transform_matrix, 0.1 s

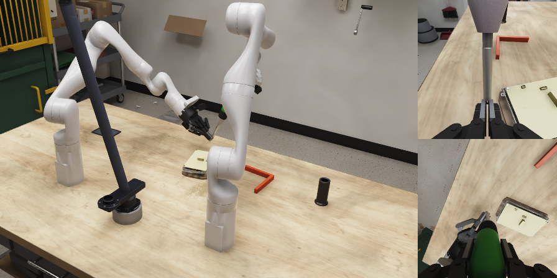R 537 -81 256, 1 38 -93, -82 -53 -22, 36. L 537 13 86, 0 -82 -58, -100 0 0, 2. Camera -912 -861 917, 77 46 -45, 52 -85 2
right matrix: 0.571 -0.821 0.007 0.537 -0.761 -0.526 0.379 -0.081 -0.308 -0.222 -0.925 0.256; gripper: 0.036
left matrix: 0.004 -1.000 -0.003 0.537 -0.577 0.000 -0.817 0.013 0.817 0.005 -0.577 0.086; gripper: 0.002

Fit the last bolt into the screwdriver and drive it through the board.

right matrix: 0.567 -0.824 0.009 0.537 -0.764 -0.521 0.380 -0.081 -0.308 -0.222 -0.925 0.256; gripper: 0.026
left matrix: 0.003 -1.000 -0.003 0.537 -0.575 0.001 -0.818 0.012 0.818 0.004 -0.575 0.087; gripper: 0.000
